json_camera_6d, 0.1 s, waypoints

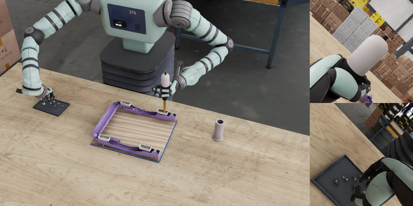R -507 0 1714, -5 75 66, 37 -60 71, 2, tips 15 29 91, 15 51 92, 5 36 62. L -2 -55 1538, -99 7 -13, -14 -67 73, 0, tips 13 -31 102, 17 -36 103, 4 -35 101. Base. Camera 1132, 1 -77 -64
{"right": {"position": [-0.507, 0.000, 1.714], "rotation": [-0.928, -0.278, 0.246, 0.368, -0.599, 0.711], "gripper": 0.002, "thumb": [0.015, 0.029, 0.091], "index": [0.015, 0.051, 0.092], "middle": [0.005, 0.036, 0.062]}, "left": {"position": [-0.002, -0.055, 1.538], "rotation": [0.030, -0.743, -0.669, -0.144, -0.665, 0.733], "gripper": 0.000, "thumb": [0.013, -0.031, 0.102], "index": [0.017, -0.036, 0.103], "middle": [0.004, -0.035, 0.101]}, "base": [0.000, 0.000, 0.000]}

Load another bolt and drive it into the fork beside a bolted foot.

{"right": {"position": [-0.515, 0.002, 1.720], "rotation": [-0.957, -0.225, 0.184, 0.287, -0.618, 0.732], "gripper": 0.002, "thumb": [0.016, 0.029, 0.090], "index": [0.015, 0.050, 0.092], "middle": [0.005, 0.037, 0.062]}, "left": {"position": [-0.002, -0.054, 1.539], "rotation": [0.034, -0.742, -0.669, -0.141, -0.666, 0.732], "gripper": 0.000, "thumb": [0.017, -0.048, 0.096], "index": [0.014, -0.016, 0.089], "middle": [0.004, -0.035, 0.101]}, "base": [0.001, 0.000, 0.000]}
